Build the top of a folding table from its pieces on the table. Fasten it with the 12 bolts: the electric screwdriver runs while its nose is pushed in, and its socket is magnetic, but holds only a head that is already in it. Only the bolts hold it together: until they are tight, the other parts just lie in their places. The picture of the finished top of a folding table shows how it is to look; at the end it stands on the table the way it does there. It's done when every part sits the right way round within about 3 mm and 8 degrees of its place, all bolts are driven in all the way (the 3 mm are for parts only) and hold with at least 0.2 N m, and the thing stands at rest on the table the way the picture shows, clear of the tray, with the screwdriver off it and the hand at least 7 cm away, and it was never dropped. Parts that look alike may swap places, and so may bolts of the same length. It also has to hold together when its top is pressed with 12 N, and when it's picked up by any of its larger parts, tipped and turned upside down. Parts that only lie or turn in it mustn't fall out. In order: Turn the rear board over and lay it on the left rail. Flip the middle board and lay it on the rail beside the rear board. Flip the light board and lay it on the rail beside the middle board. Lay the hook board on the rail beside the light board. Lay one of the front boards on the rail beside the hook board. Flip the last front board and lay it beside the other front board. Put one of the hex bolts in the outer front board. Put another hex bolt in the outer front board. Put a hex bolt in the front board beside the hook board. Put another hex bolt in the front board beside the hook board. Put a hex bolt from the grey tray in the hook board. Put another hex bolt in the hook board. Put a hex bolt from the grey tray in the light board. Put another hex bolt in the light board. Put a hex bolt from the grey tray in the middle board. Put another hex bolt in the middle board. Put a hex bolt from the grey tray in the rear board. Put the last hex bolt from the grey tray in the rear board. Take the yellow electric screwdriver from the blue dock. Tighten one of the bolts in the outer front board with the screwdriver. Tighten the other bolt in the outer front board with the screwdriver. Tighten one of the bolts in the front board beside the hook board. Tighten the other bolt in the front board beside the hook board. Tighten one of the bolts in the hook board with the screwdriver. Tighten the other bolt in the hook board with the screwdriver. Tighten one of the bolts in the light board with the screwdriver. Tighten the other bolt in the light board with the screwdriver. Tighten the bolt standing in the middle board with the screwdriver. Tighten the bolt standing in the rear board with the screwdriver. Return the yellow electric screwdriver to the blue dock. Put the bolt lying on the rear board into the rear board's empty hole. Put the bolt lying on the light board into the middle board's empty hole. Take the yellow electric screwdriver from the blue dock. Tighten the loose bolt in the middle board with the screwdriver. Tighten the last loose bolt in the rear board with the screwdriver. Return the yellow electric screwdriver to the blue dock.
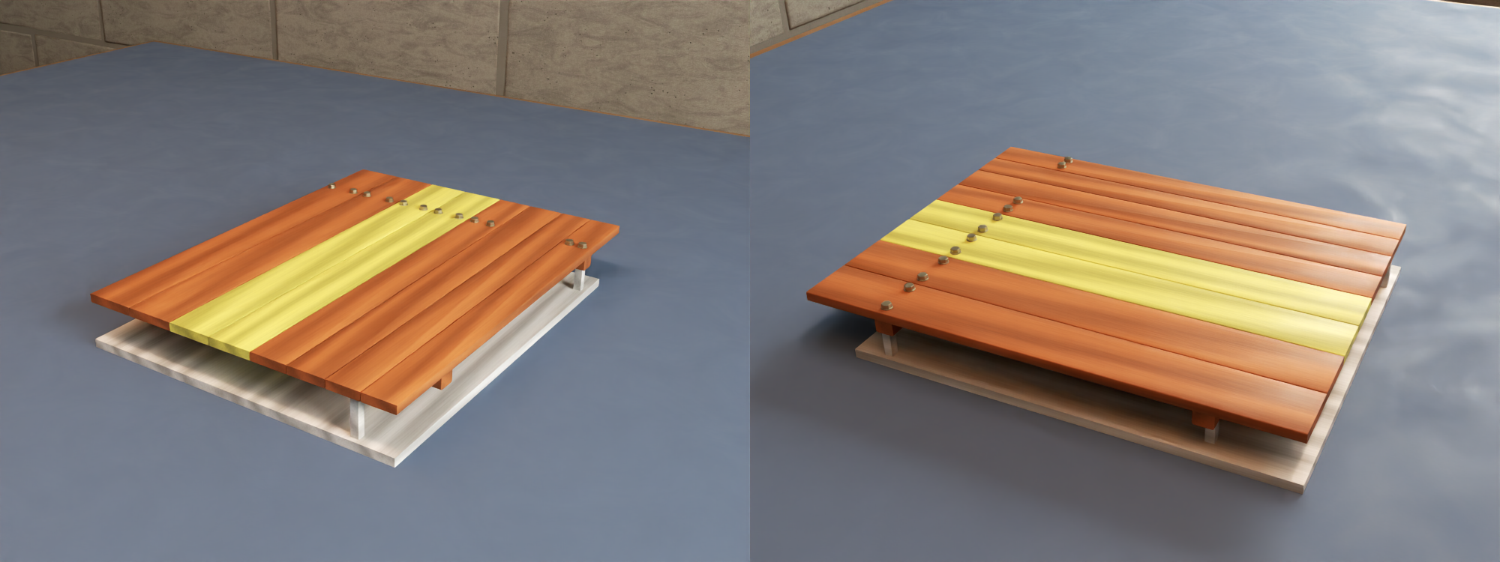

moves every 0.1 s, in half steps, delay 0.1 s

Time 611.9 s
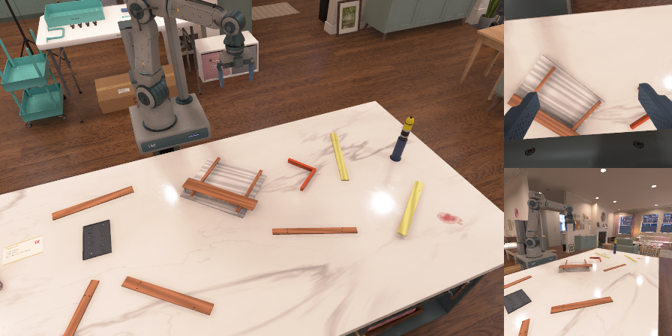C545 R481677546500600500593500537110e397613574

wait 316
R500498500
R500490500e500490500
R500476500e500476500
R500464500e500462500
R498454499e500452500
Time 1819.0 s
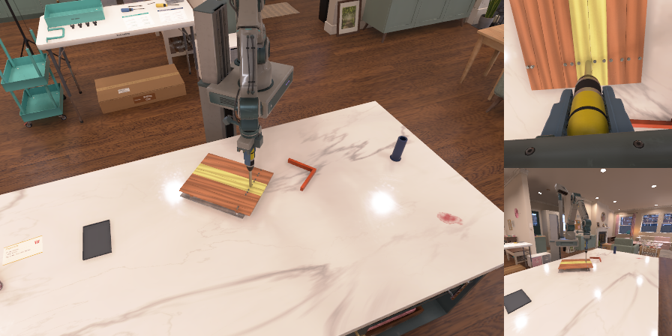C545 R494716477500600501539499592032e495592534

hold
R500506500
hold
R500506500
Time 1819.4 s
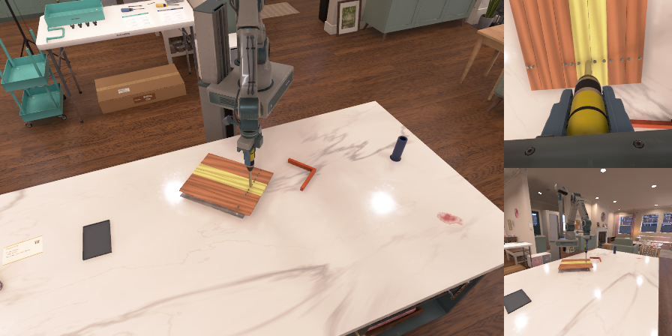C545 R494716477500600501539499592032e495592534

hold
R500508500
hold
hold
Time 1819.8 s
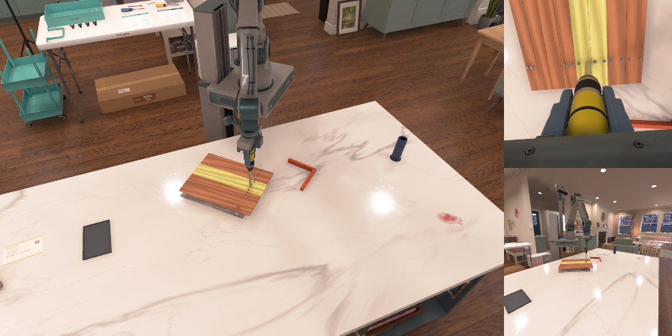C545 R494716477500600501539499592032e495592534

hold
hold
hold
R500508500
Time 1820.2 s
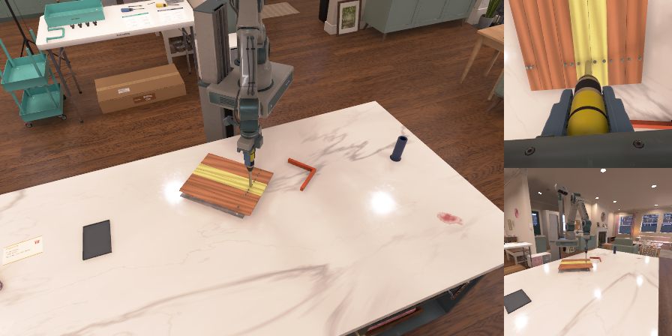C545 R494716477500600501539499592032e495592534

hold
hold
hold
hold
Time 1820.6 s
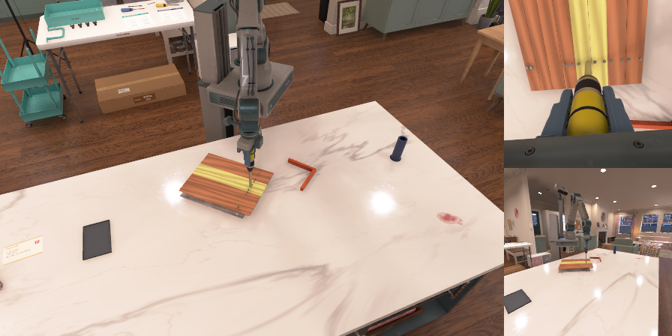C545 R494717477500600501539499592032e495592534

hold
R500508500
hold
hold
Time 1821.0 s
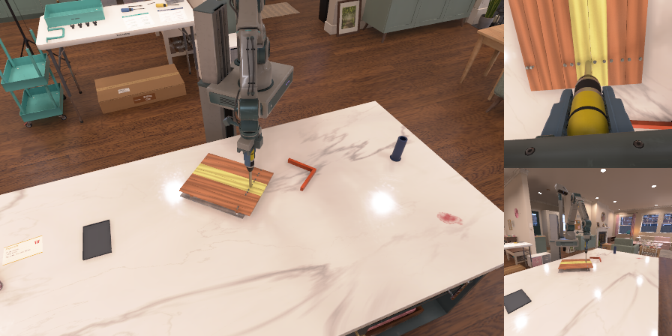C545 R494717477500600501539499592032e494592534

hold
hold
hold
R500508500
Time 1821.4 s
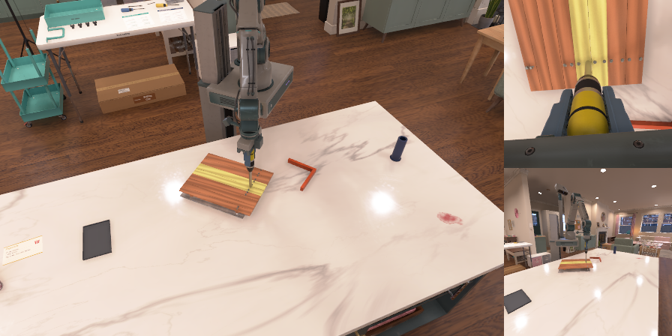C545 R494717477500600501539499592032e494592534

hold
hold
hold
hold
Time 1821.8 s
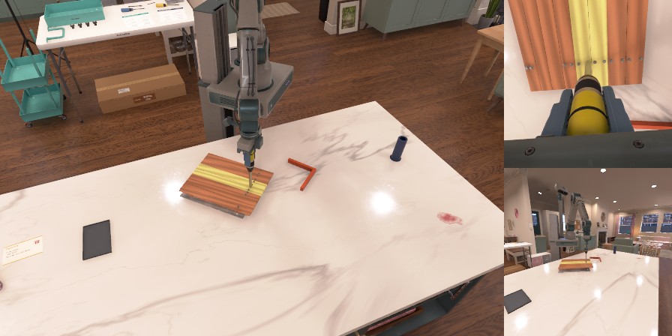C545 R494717477500600501539499592032e494592533

R499508502
hold
hold
hold
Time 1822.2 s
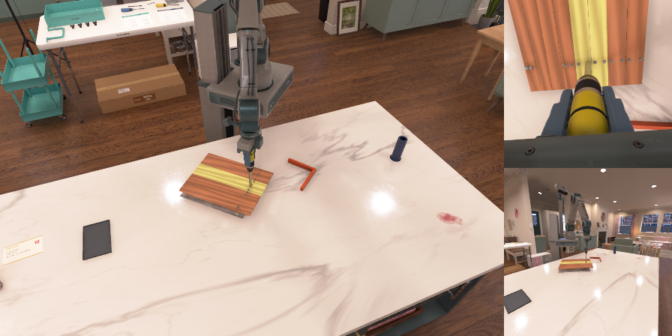C545 R494717477500600501539499592032e494592534

R500508500
hold
hold
hold
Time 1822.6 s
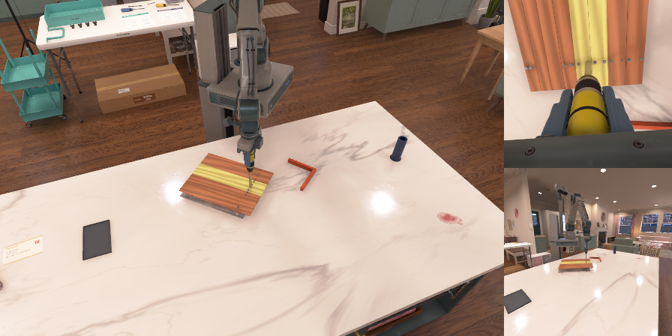C545 R494717477500600501539499592032e494592533

hold
R500508500
hold
hold
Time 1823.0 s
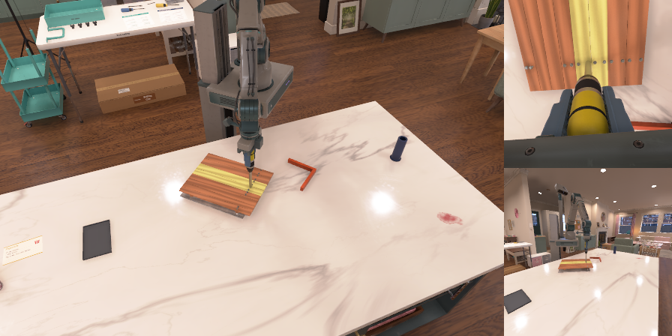C545 R494717477500600501538499593032e495592533

hold
hold
hold
R500508500
hold
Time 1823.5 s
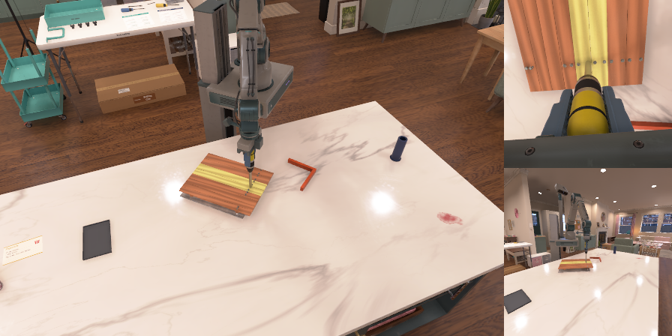C545 R494718477500600501539499592032e495593533

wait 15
R500506500
R499498497502500501500
R497494492504500500500
R495496485509500499500
R496500479512500498500
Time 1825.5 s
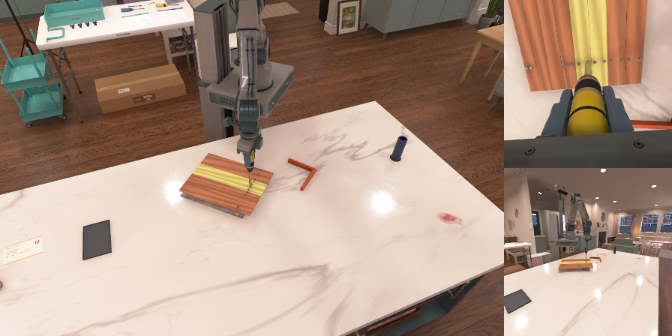C545 R494717476500600504538496592032e494593533

R495502476513502499500
R497502477513502499500
R497504477513500499500
R497504477512500498500
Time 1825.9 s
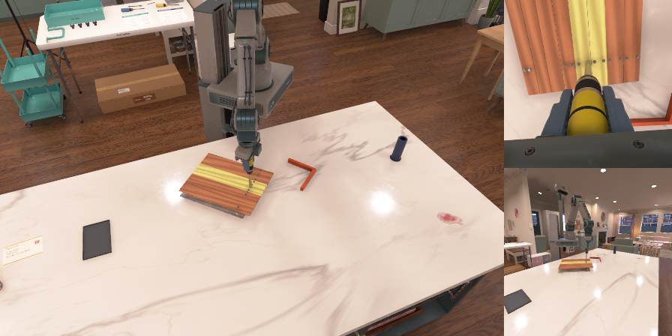C545 R493717471502599516539484591032e493599527

R496506479512502498500
R496508479512502498500
R497508477513502499500
R497510477513500499500
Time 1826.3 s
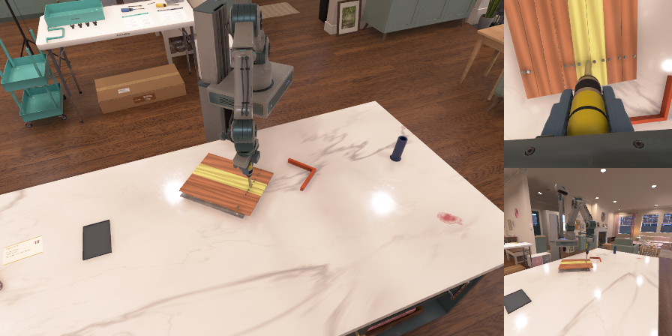C545 R492718467504596528539472588032e492606520

R498510480513500499500
R498506484509502499500
R499498493506502500500
R499490497504500500500
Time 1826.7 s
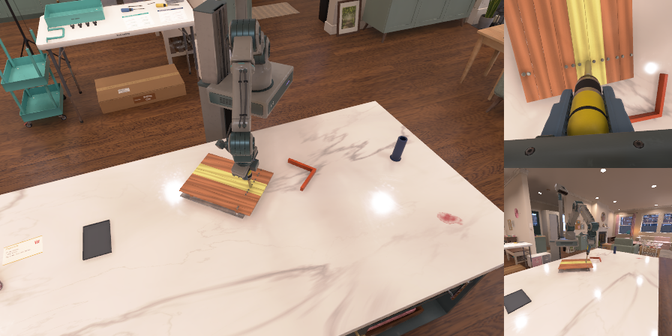C545 R492719463506592538540463584032e491615514

R499482502
R500480504498500499500
R503480510488500502500
R502478516481498503500
